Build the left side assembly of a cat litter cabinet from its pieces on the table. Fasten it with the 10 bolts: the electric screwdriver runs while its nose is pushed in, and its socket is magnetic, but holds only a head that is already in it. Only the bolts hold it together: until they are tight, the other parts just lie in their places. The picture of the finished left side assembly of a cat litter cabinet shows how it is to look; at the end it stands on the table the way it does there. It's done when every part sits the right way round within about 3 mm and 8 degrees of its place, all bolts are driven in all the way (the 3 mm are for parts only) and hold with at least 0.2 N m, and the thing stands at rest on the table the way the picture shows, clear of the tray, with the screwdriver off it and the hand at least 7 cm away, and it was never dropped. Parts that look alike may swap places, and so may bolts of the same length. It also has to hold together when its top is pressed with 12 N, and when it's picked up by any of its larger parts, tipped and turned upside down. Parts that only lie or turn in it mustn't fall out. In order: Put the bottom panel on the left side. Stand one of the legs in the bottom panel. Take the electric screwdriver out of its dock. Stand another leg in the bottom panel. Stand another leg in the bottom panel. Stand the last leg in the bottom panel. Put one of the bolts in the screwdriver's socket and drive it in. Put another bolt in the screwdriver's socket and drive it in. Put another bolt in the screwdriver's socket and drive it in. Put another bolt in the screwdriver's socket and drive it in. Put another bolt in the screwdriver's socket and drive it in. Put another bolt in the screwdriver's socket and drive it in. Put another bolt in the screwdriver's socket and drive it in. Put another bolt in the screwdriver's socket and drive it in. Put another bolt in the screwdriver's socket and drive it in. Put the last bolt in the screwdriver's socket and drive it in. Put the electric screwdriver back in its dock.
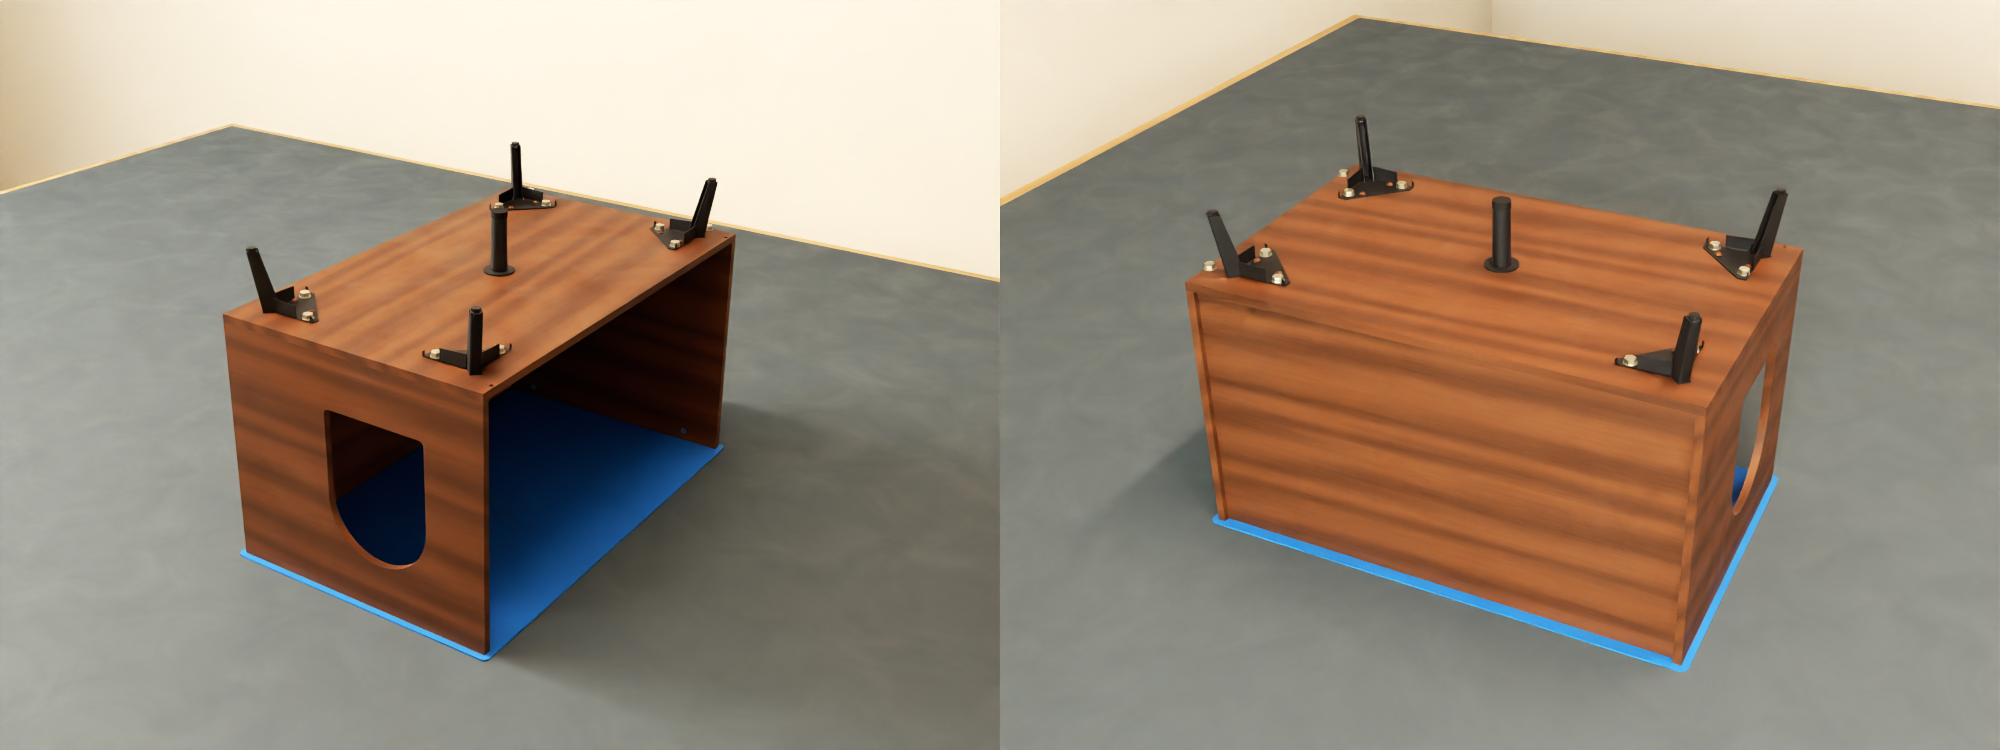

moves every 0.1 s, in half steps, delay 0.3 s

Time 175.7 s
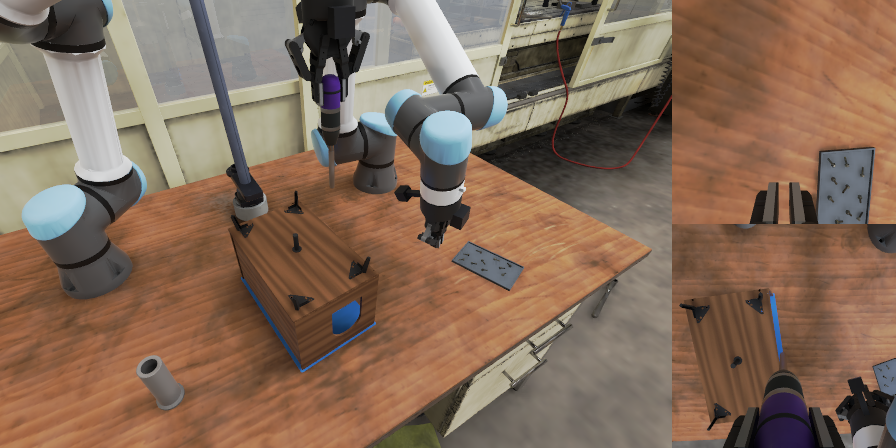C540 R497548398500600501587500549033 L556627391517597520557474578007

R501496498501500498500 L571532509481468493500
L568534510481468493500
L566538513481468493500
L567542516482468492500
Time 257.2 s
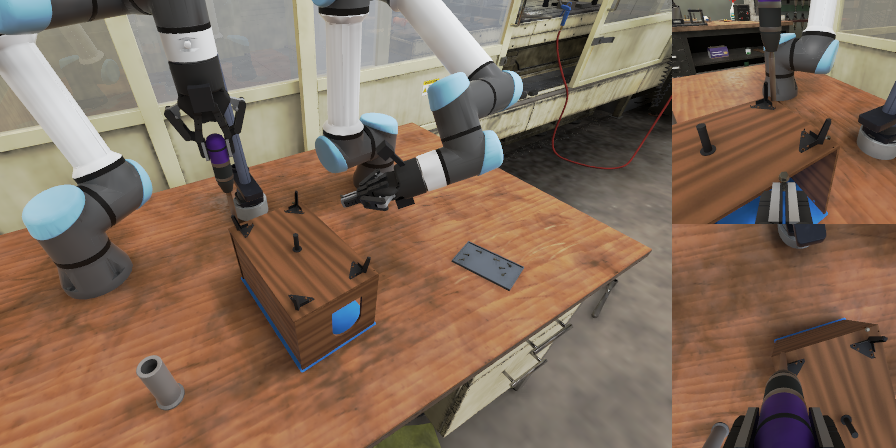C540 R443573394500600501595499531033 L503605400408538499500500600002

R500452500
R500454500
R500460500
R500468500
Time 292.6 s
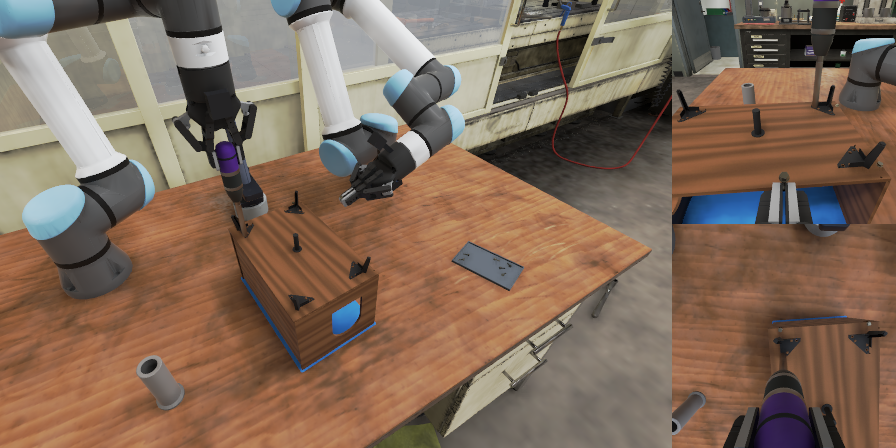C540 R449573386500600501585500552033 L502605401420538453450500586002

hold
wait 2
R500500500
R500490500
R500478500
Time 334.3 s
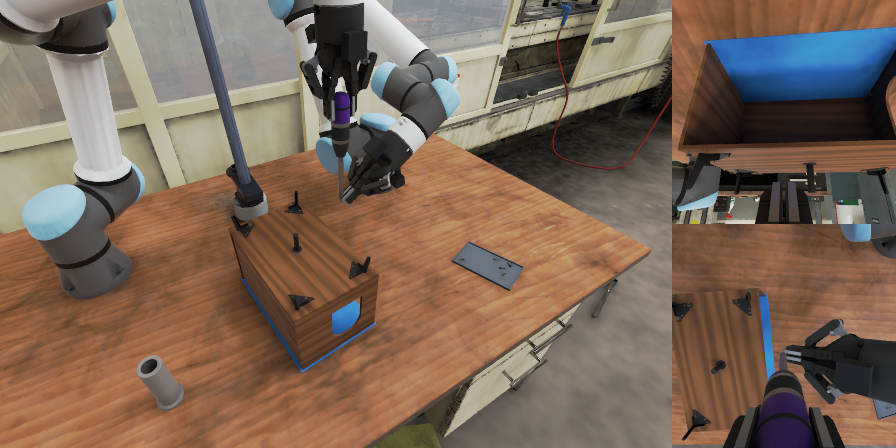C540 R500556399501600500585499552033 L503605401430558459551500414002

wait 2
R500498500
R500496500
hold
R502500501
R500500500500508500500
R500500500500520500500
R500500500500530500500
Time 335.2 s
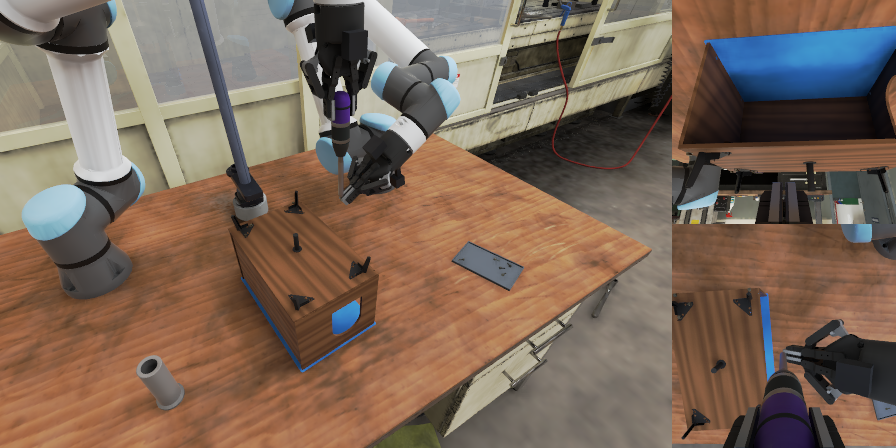C540 R500556400501600500585499552033 L503604401430558459551500414002

R500500500500532500500
R500500500500530500500
R500500500500530500500
R500500500500532500500
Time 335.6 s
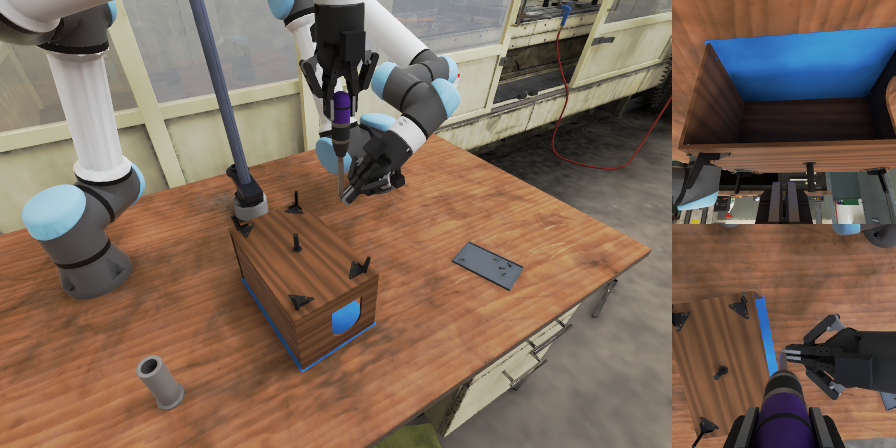C540 R500556400500600500593499537033 L503604401430558459551500414002

R500500500500532500500
R500500500500532500500
R500500500500530500500
R500500500500512500500
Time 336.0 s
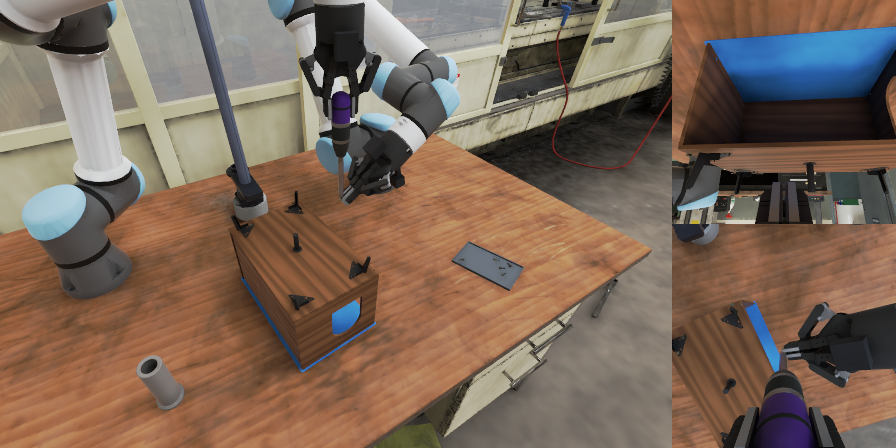C540 R500556399501600500599499514033 L503604401430558459551500414002

R500500500500484500500
R500500500500468500500
R498498499500462500500
R500500500500462500500
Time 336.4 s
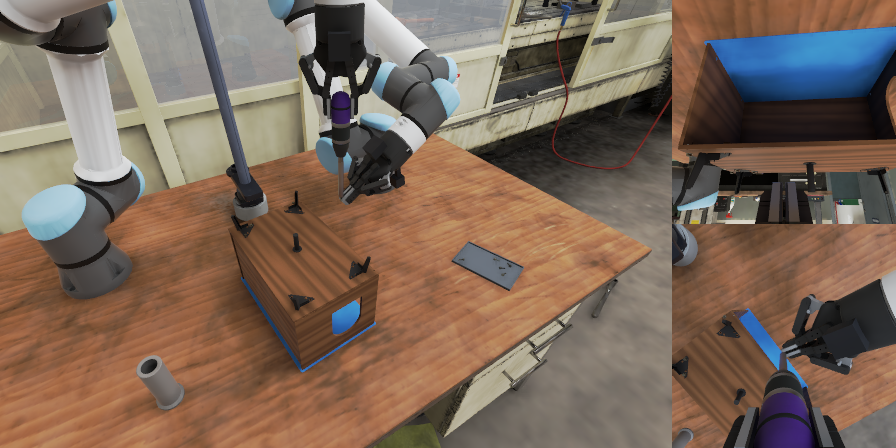C540 R500556399501600500600499501033 L503604401430558459551500414002

R500500500500462500500
R500500500500462500500
R500500500500462500500
R500500500500462500500
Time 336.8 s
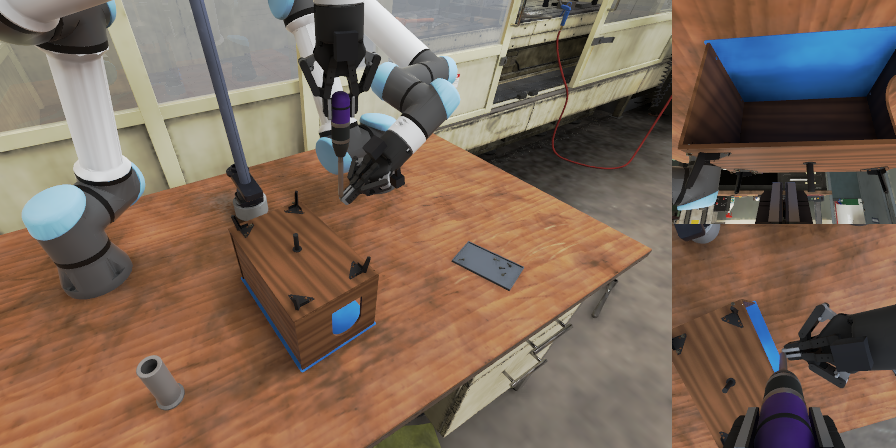C540 R500556399501600500596499529033 L503604401430558459551500414002

R500500500500462500500
R500500500500462500500
R500500500500464500500
R500500500500462500500
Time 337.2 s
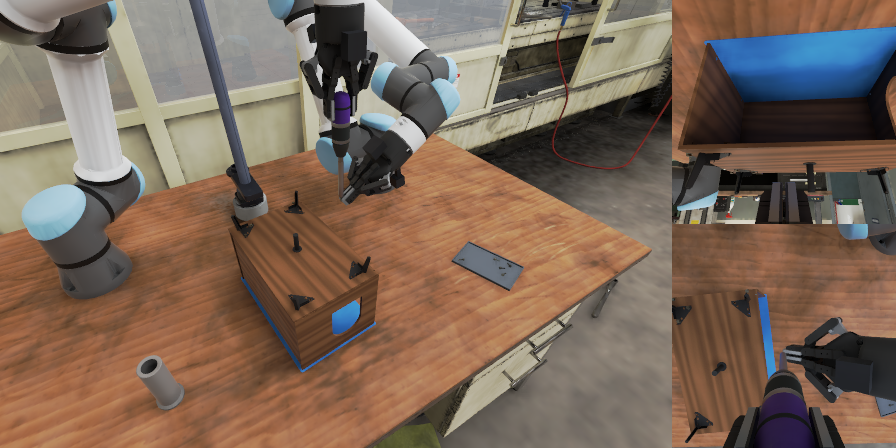C540 R500556400501600500583499555033 L503604401430558459551500414002

R500500500500462500500
R500500500500462500500
R500498500500464500500
R500498500500484500500
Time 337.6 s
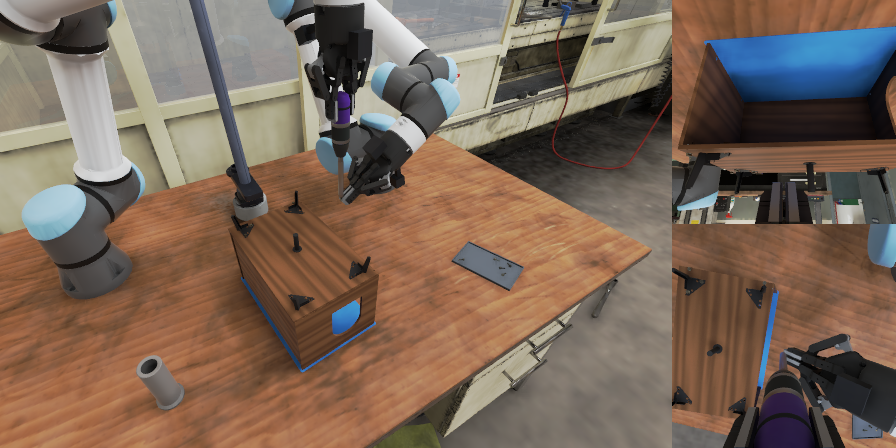C540 R500556400500600501564499577033 L503604401430558459551500414002

R500498500500514500500
R500498500500532500500
R500498500500538500500
R500498500500538500500
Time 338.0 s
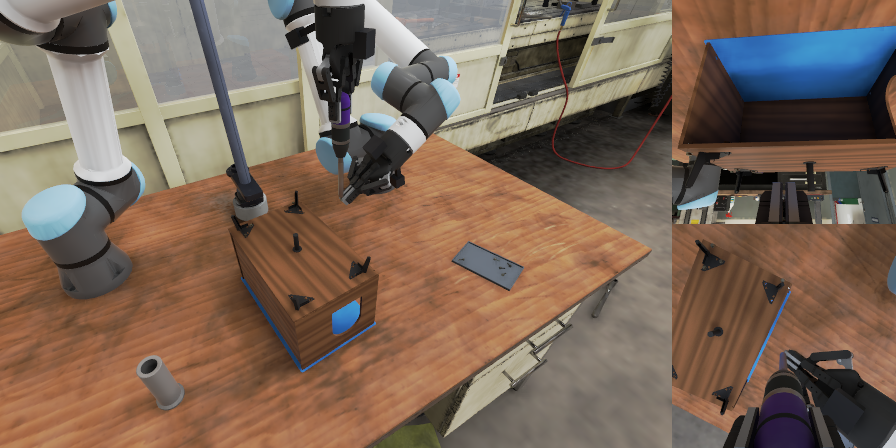C540 R500557400500600501550499587033 L503604401430558458551500414001

R500498500500538500500
R500498500500538500500
R500500500500538500500
R500500500500528500500
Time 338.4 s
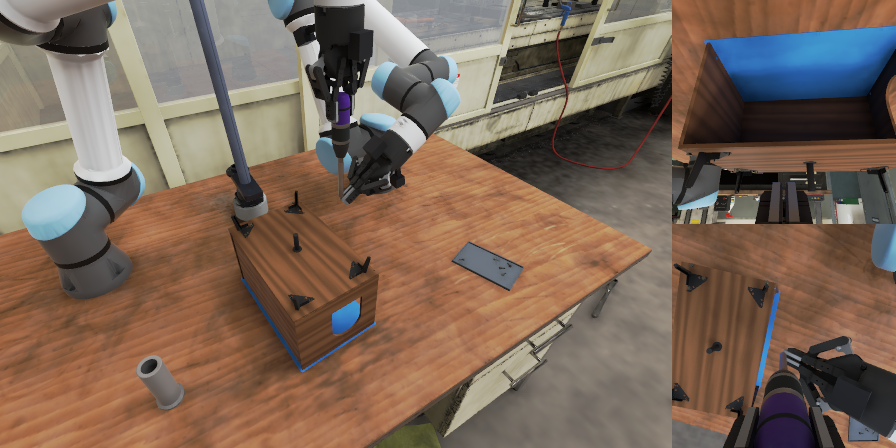C540 R500557400500600501572499569033 L503604401430558459551500414002

hold
hold
hold
hold
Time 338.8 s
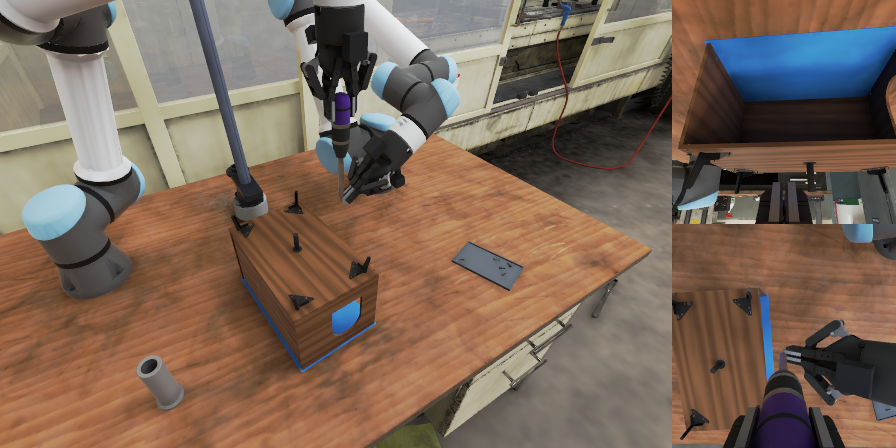C540 R500557399501600500586499551033 L503604401430558459551500414001

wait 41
L500500500500500500514
L500500500500500500506
hold
hold
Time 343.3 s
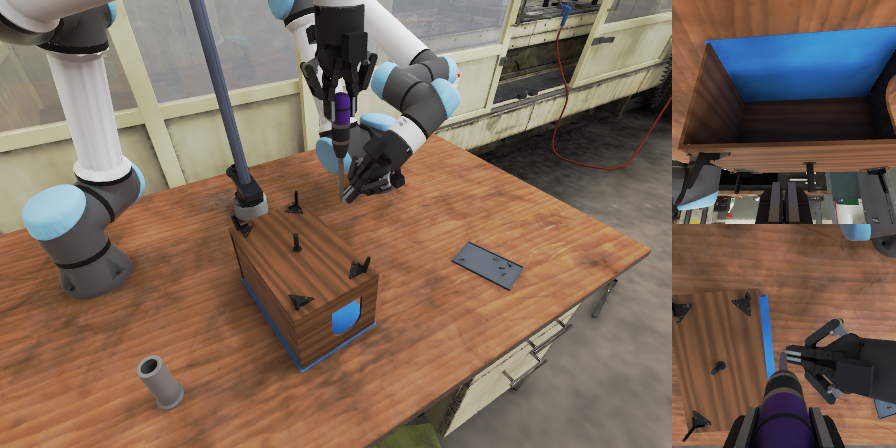C540 R500557399501600500586499551033 L503604401430558459551500414003

hold
R492492498 L509500505
R482486494 L522500513500500500497
R467484497 L544504519500504496500
R451488504 L564510521503508488500
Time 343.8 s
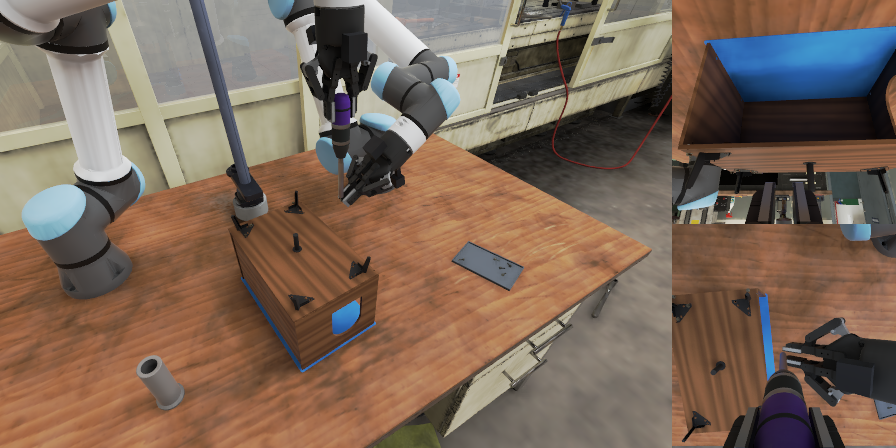C540 R500557399501600501586499551033 L503604401430558459551500414012

R437492517 L579516519503512479500
R425498526 L587522514504516470500
R428510528 L587526509504518465500
R445524523 L585526506504518465500
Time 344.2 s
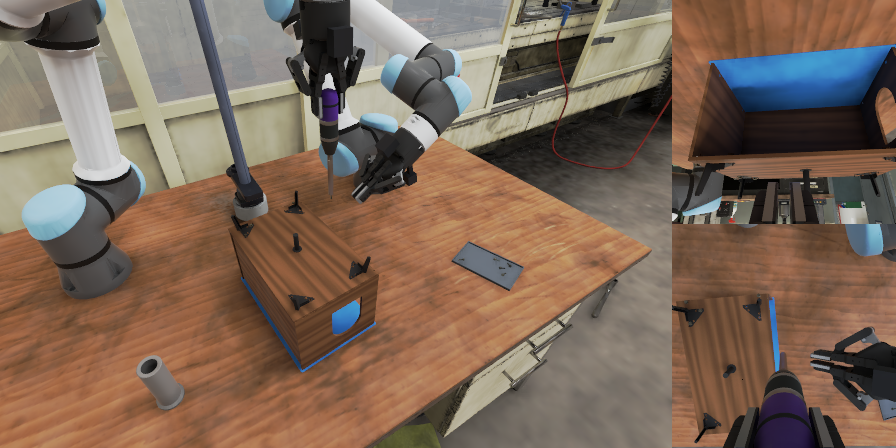C540 R491555400501600501586499551033 L514606405432562461548497412008

R469536514 L581526503504518465500
R488540505 L577526503505516464500
R497538501 L575526502505516464500
R502530501 L572528500504518465500
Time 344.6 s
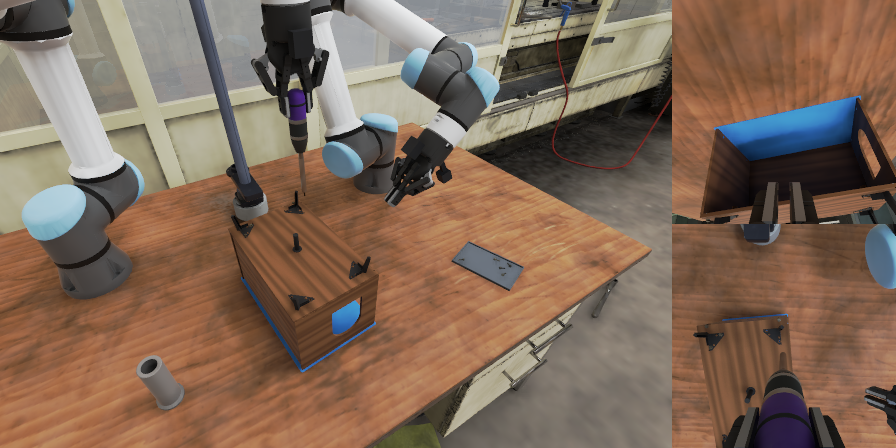C540 R478558405501600500586499551033 L533611407444577470535489407008

R502520501 L574530499505518464500
L573528498503516463500
L573528498503516463500
L573530498502518464500
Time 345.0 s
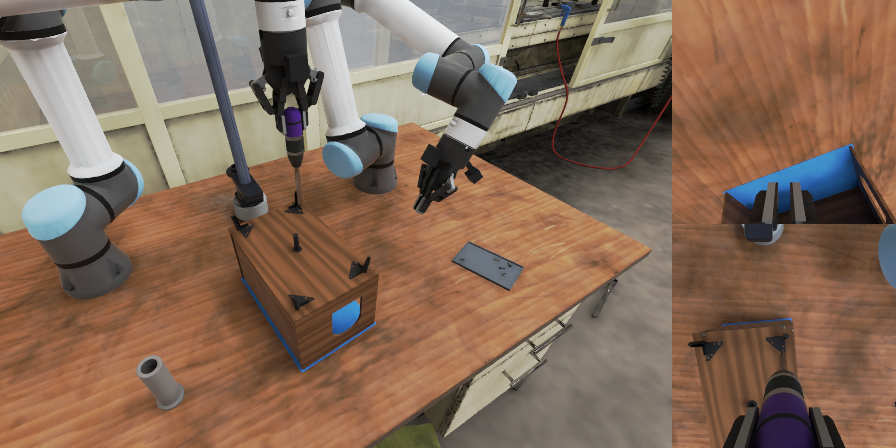C540 R477567405500600501586499551033 L549617407462590478519484403008

L571530497502518464500
L569532496503516463500
L569532496503516463500
L569534496502518464500
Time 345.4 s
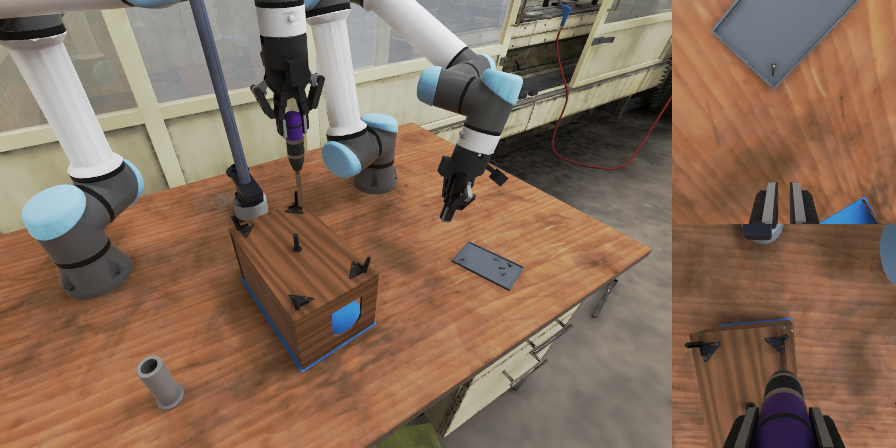C540 R477567405501600500586499551033 L564623407483597484502484401008

L568536495502518464500
L568538495503518463500
L566542494503516463500
L569548494502516464500
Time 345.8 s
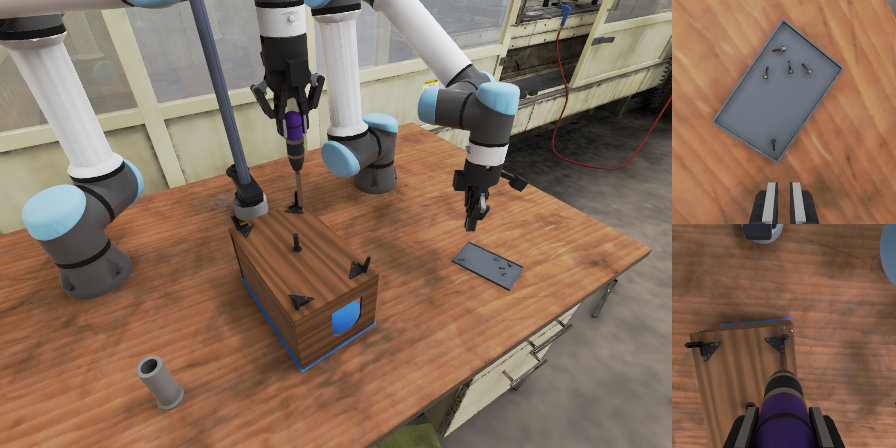C540 R477567405501600500586499551033 L580630406506599486485487402008

L560552496503516467500
L550556497503514471500
L534552497500508479500
L517544498500504488500
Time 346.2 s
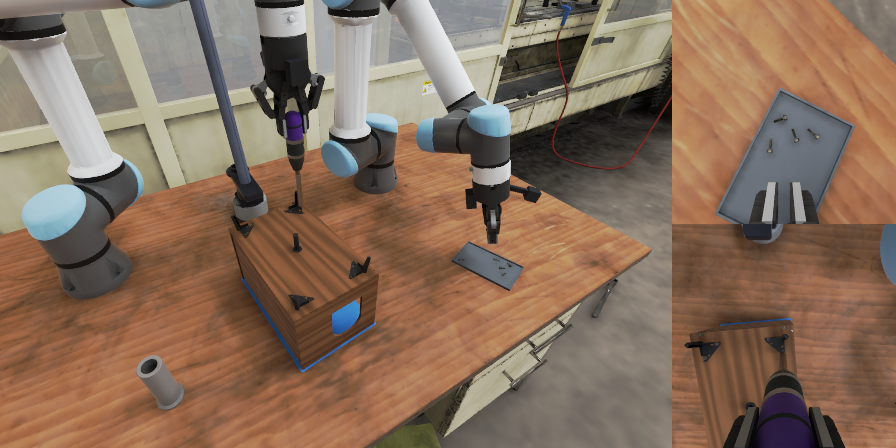C540 R477567405501600500586499551033 L594640405529595486470495405008

L504526500
hold
L500502500
hold
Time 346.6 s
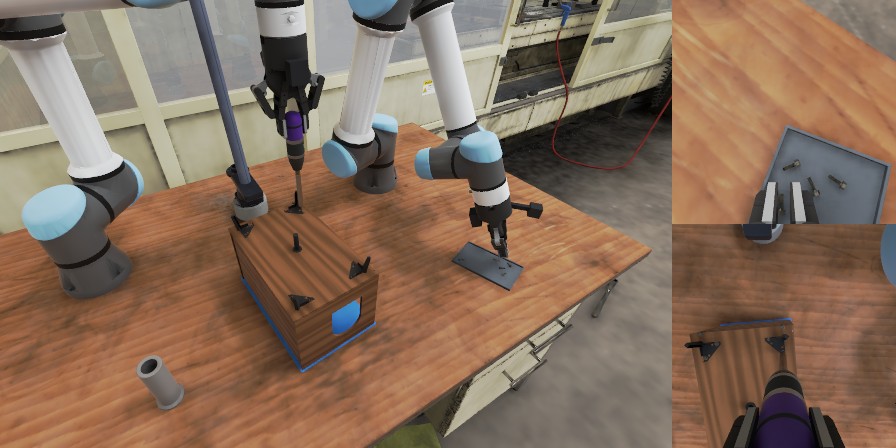C540 R477567405501600500586499551033 L600650404539591485465500406008

hold
hold
hold
hold
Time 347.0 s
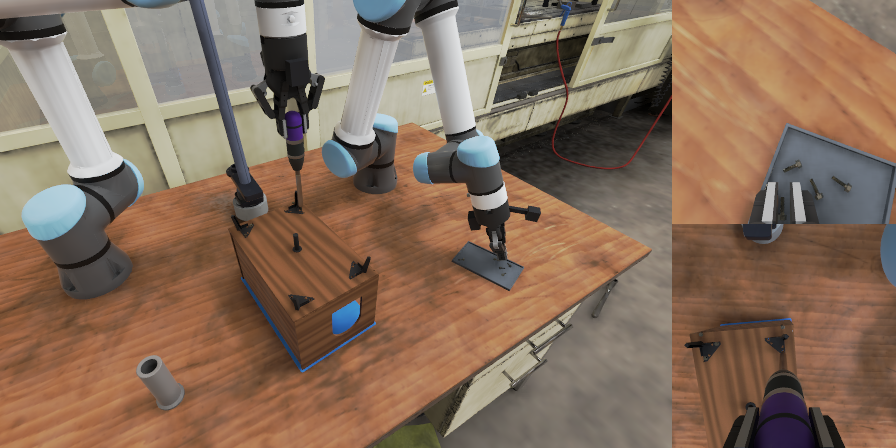C540 R477567405501600500586499551033 L600650404539591485465500406008

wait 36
R500500500
R500504500 L500504500
R500508500 L500508500
R500506500 L502510501
R500504500 L502510501
R500502500 L500510500
R499504502 L501508498
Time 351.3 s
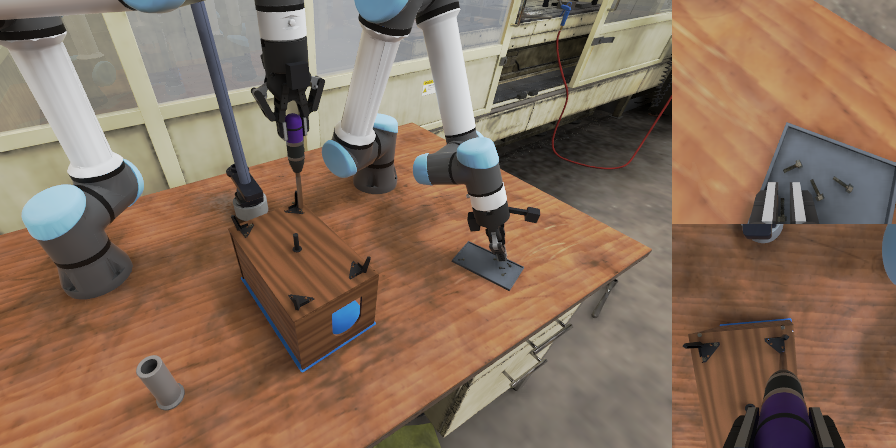C540 R477569405501600500586499551033 L600652404539591485465500406008

R499504502
R500504500 L500502500
hold
R500502500
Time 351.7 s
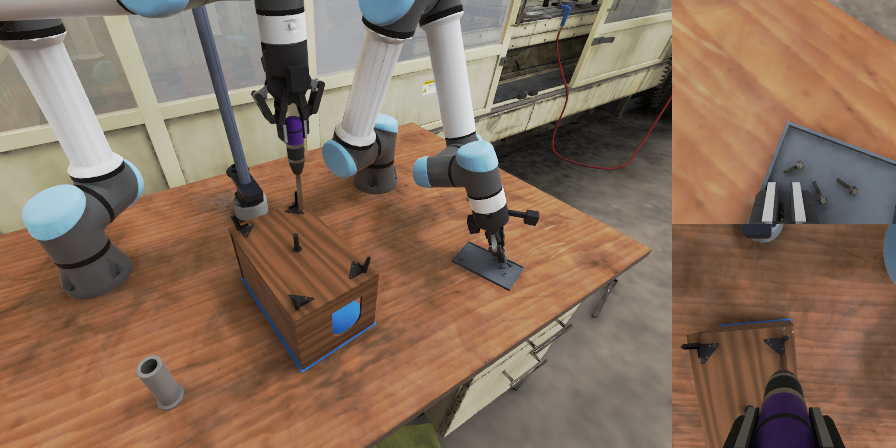C540 R477570406501600500586499551033 L600653404539591485465500406008

R500502500
hold
hold
hold
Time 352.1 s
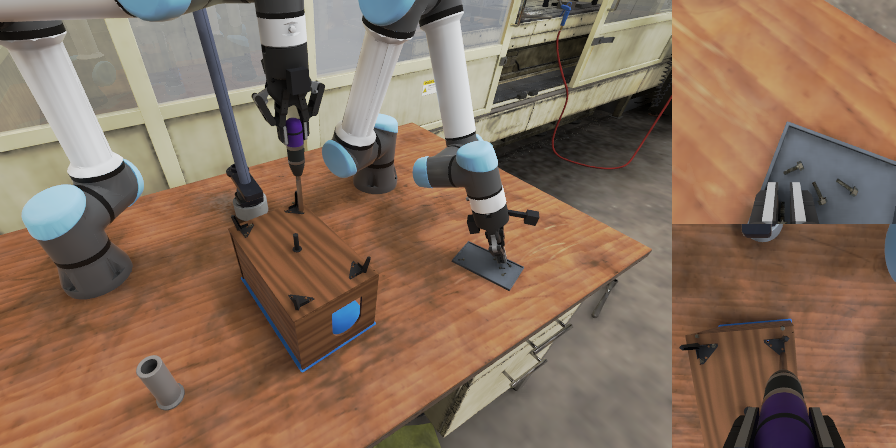C540 R477571406501600501586499551033 L600653404540591485465500406008

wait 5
L500502500500500500495
R500502500
R502504501 L500504500500500500494
R502506501
R500510500 L500502500
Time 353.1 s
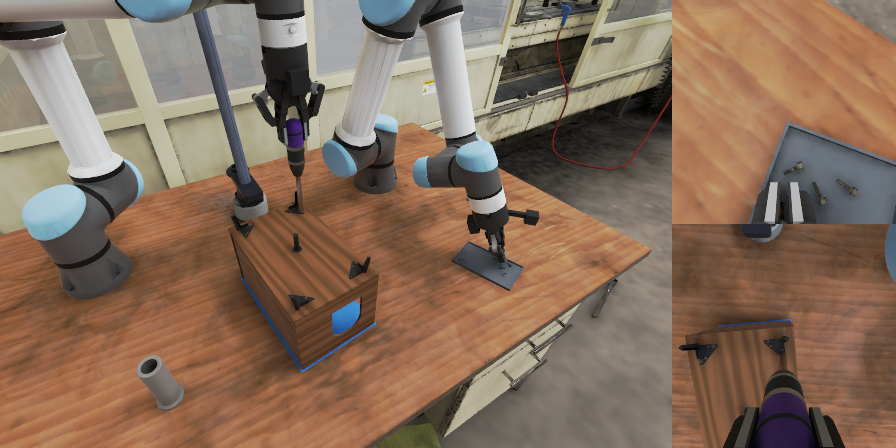C540 R477571406501600501586499551033 L600653404540591485465500406001

hold
L500500500
L500492500
L500480500
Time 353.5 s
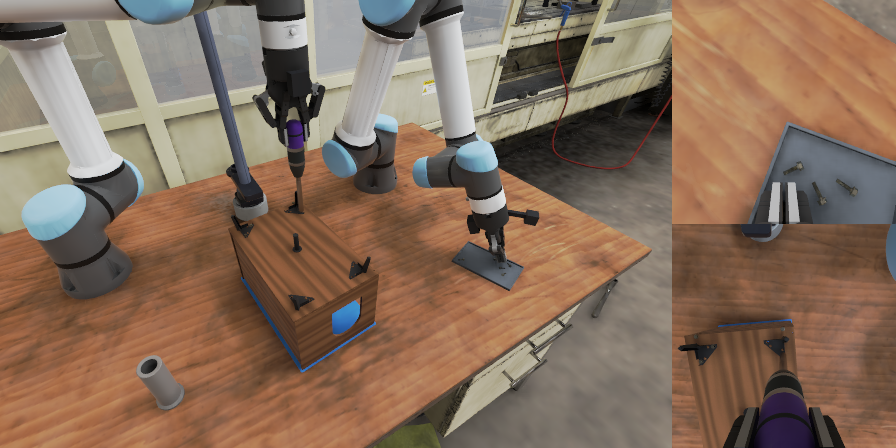C540 R477571406500600501586499551033 L600653404540591485465500406002

L500474500
R502506501 L500474500
L500484500
R500506500
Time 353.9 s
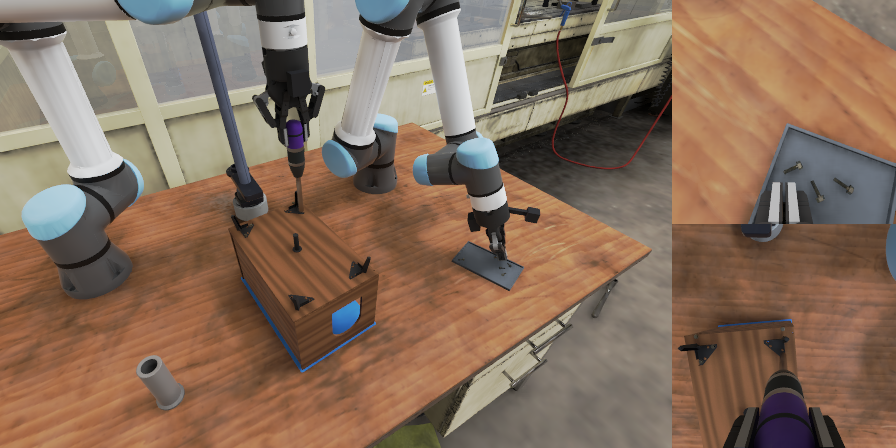C540 R477571406500600501586499551033 L600650404540591485465500406002

hold
R500506500
hold
hold
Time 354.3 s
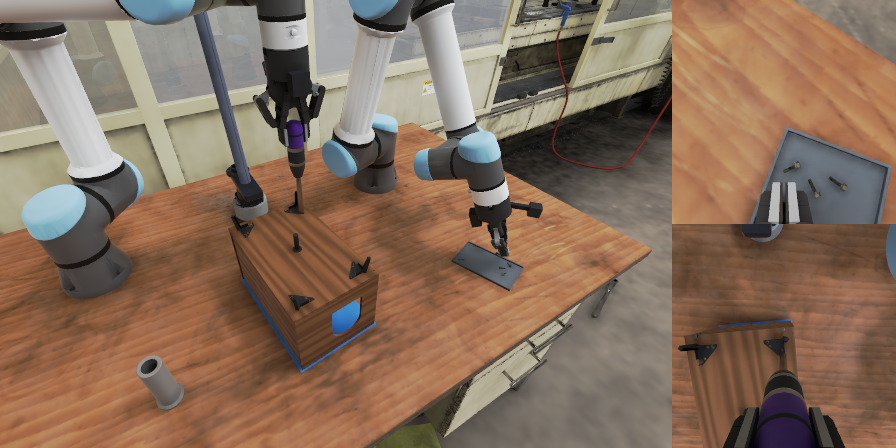C540 R477571406500600501586499551033 L600648404540591485465500406002

hold
hold
hold
hold
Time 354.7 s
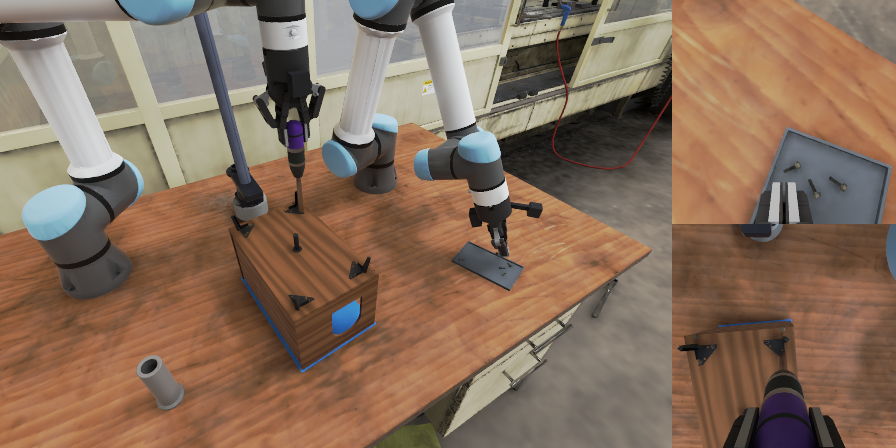C540 R477571406500600501586500551033 L600648404540591485465500406002

L497490501
L491474499501500503500
L474458497503498511500
L454448496504496521500
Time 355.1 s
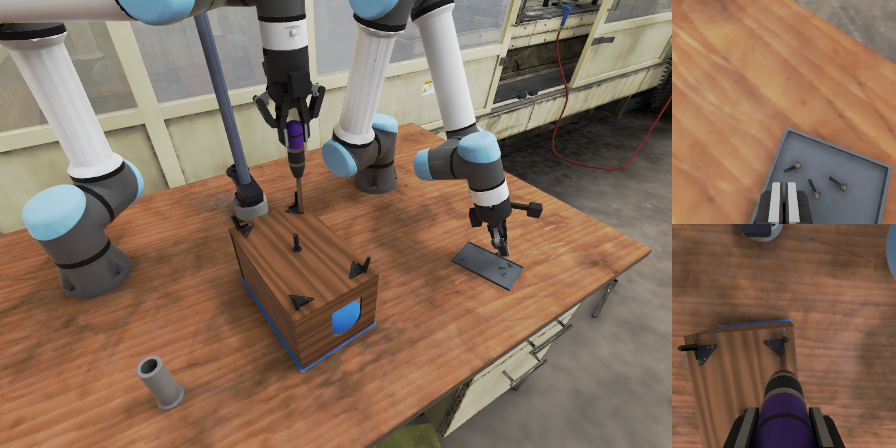C540 R477572406500600501586500551033 L600647404540591485465500406002

R500506500 L432446497504494528500
L414448496505492535500
L408450495507492539500
R500506500 L408454495507492539500
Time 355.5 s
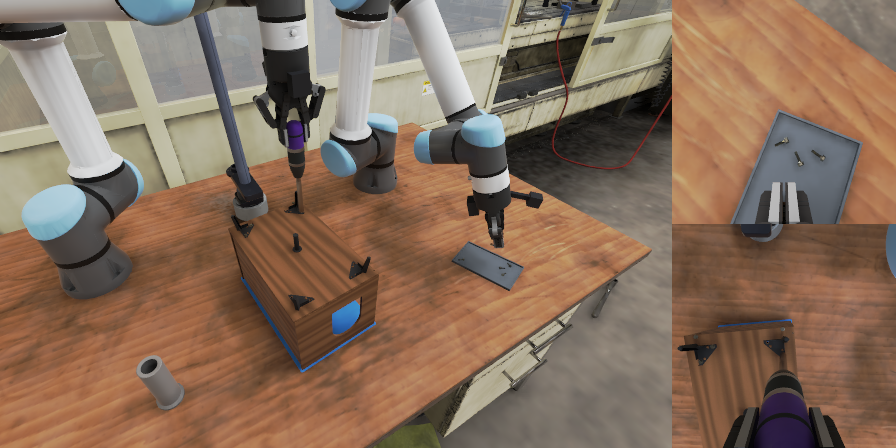C540 R477572406500600501586500551033 L591637404528595488468498405002

L408458495507492539500
L409462493506492541500
L409464493506492541500
R500506500 L410468496506492541500
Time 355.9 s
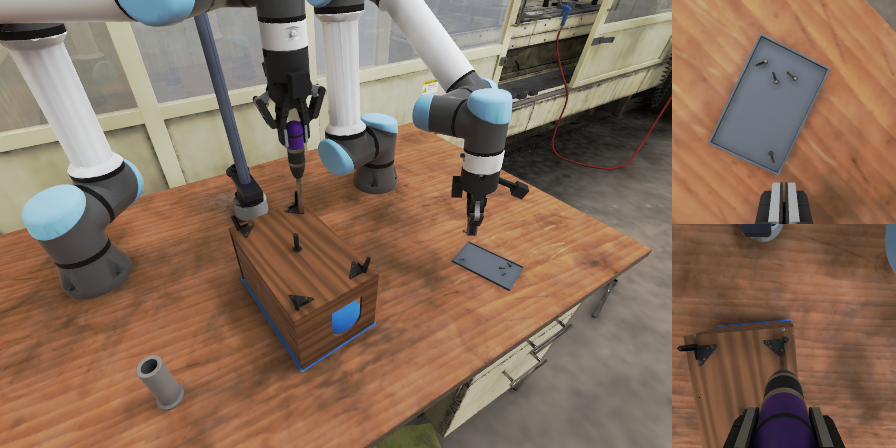C540 R477572406500600501586499551033 L571627403503600493475494403002

L410468496507492539500
L411468494506492541500
L411468494506492541500
L408470495506492541500
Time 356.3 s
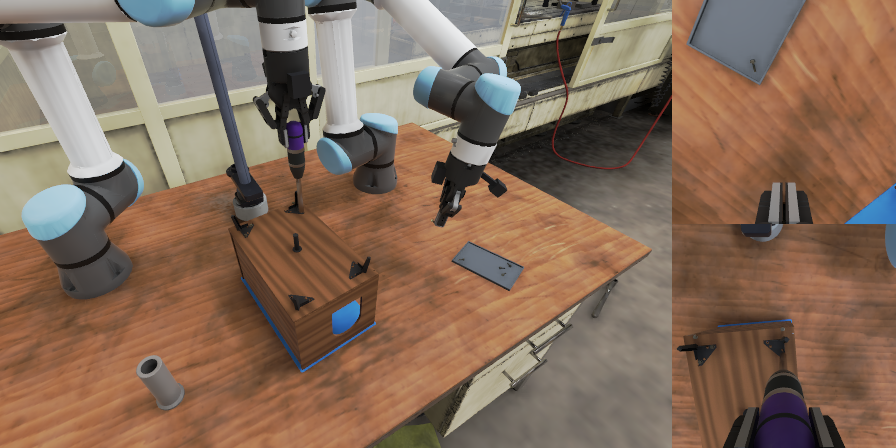C540 R477572406500600501586499551033 L551620402476597497483493402002

R500506500 L409472493506492541500
L410474491506492541500
L410474491506492541500
L410474491506492541500
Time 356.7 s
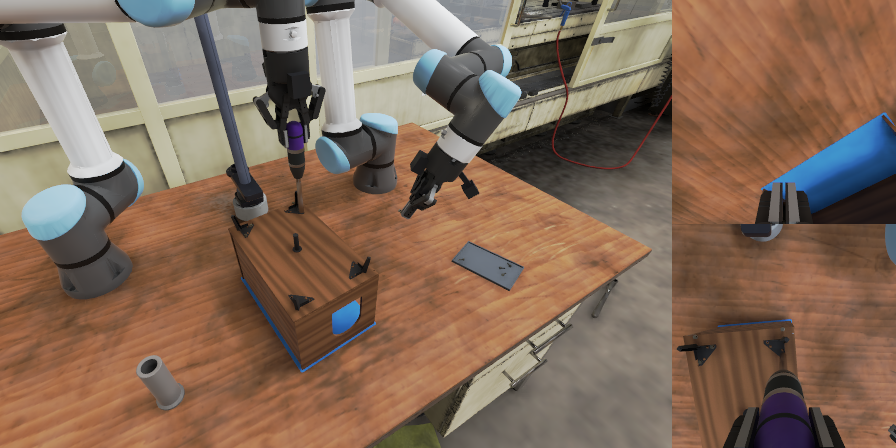C540 R477572406500600501586499551033 L532613401450587500491494401002

R500506500 L418474494507492536500
L429478495504494533500
L442484496503496527500
R500506500 L460490497503496518500
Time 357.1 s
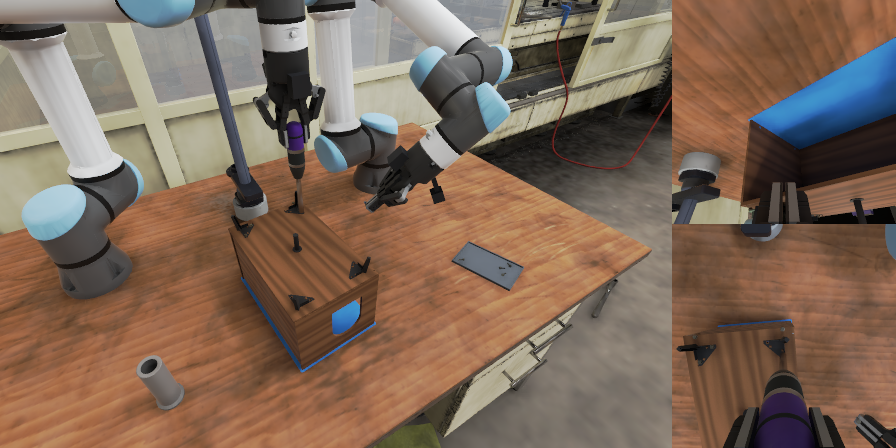C540 R477572406500600501586499551033 L513607400429570500498498400002

L480494498501496510500
L492498498
hold
hold
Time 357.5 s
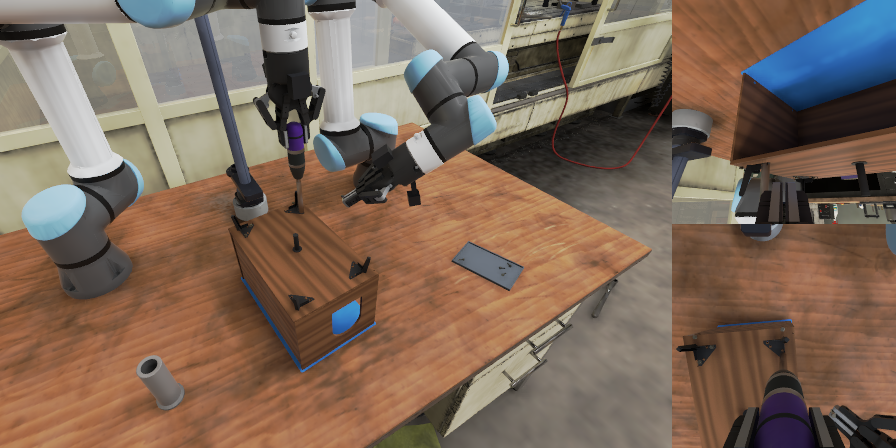C540 R477572406500600501586499551033 L504605400420560499501500400002

R500506500
hold
hold
hold
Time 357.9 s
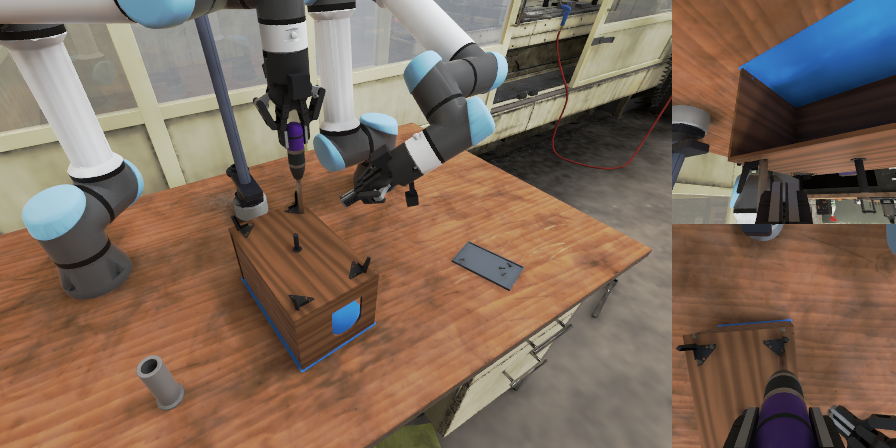C540 R477572406500600501586499552033 L503605399420560499501500400002

hold
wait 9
R500498500
R500488500
R500474500
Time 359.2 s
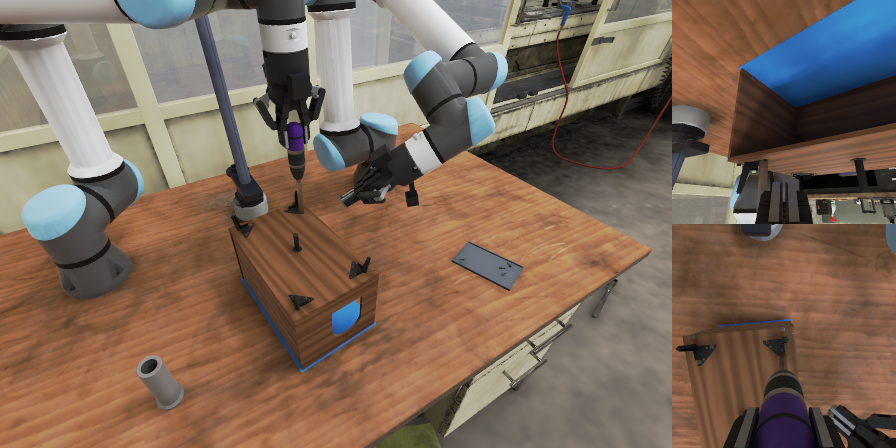C540 R477572406500600501586499551033 L503605399420560499501500400002

R500458500
R500452500
R500454500
R500462500
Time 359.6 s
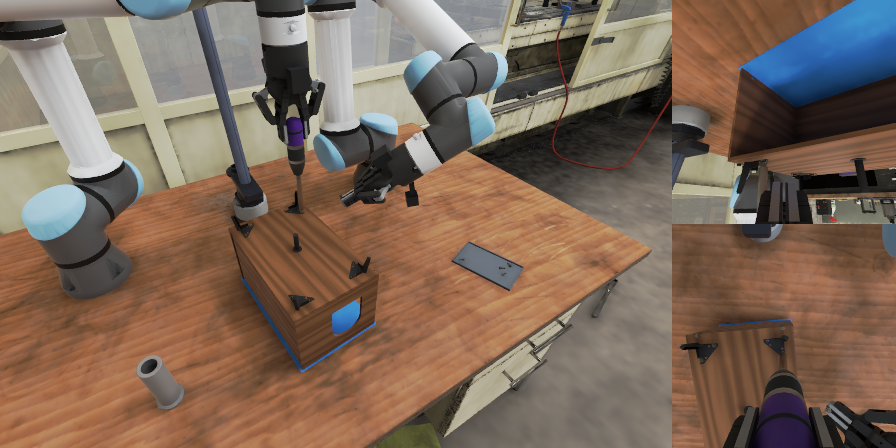C540 R477567406501600500586499551033 L503605399420560499501500400002

R500470500
R500482500
hold
hold
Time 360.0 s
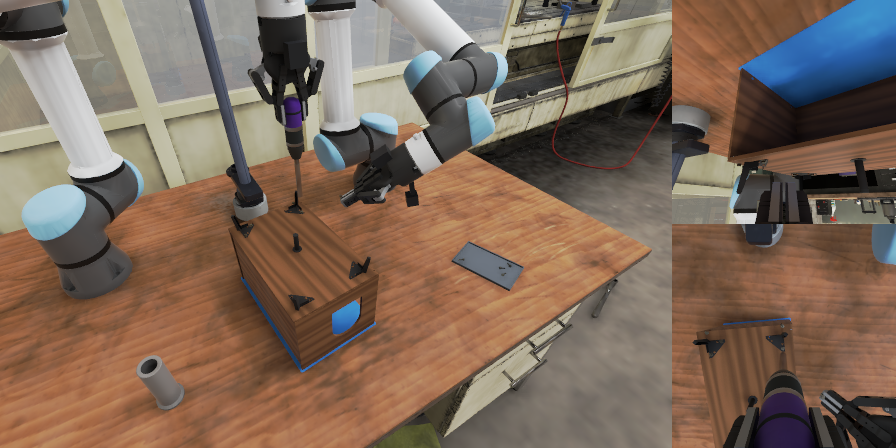C540 R477559406501600500586499551033 L503605399420560499501500400002

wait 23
R503490499500502500500
R508478498500504500500
R522468494500508500500
R538464490500516500500
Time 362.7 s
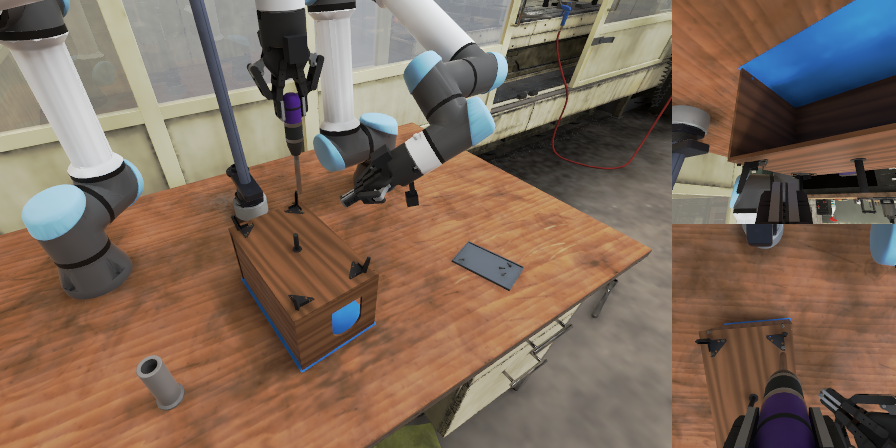C540 R477558406501600501586499551033 L503605399420560499501500400002

R556462487500522500500
R567464484500526500500
R567474481502526501500
R561486482500524500500
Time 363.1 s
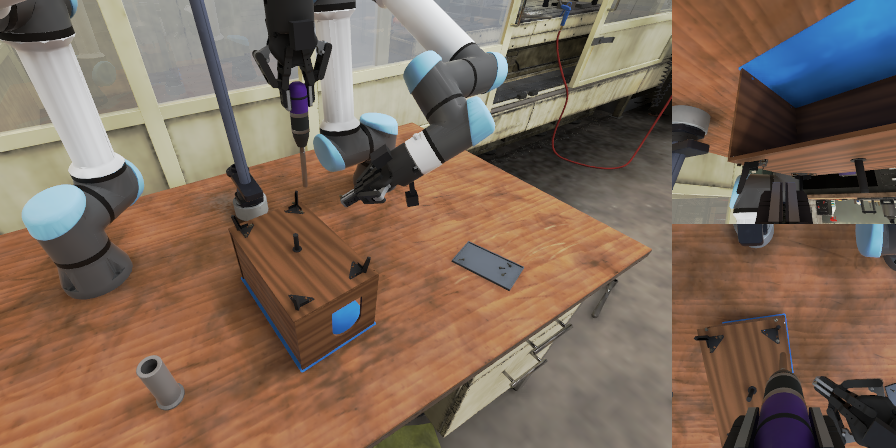C540 R484551404501600500590499543033 L503605399420560499501500400002

R545500487500516500500
R527510493500510500500
R511510497
R503504499
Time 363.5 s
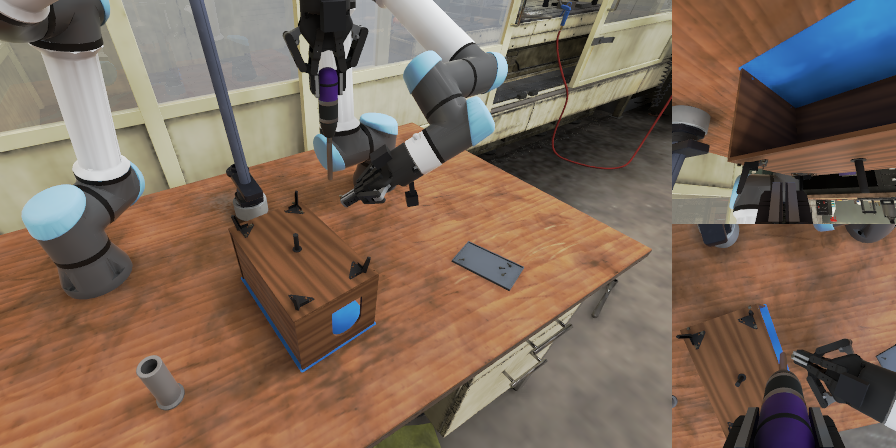C540 R497547400501600500597499525033 L503605399420560499501500400002

hold
hold
hold
hold
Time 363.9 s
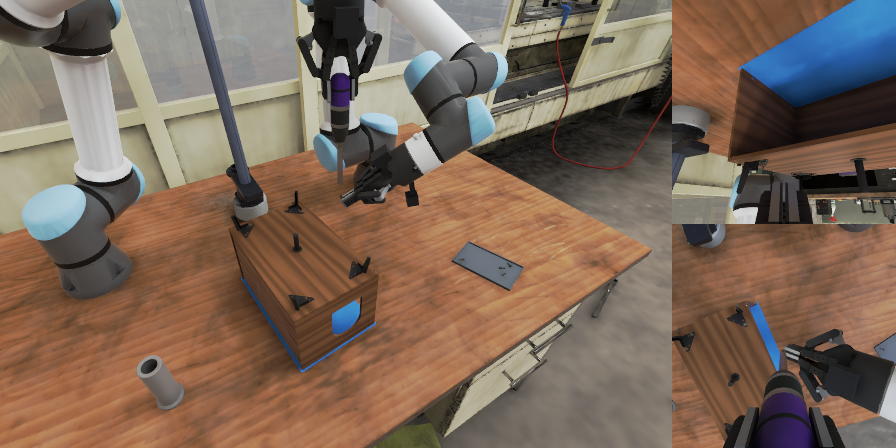C540 R500549400501600500597499523033 L503605399420560499501500400002

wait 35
R500500500500496500500
R500502500500492500500
R500506500500484500500
R500508500501478498500
R501510498501472498500
R501512498500466500500
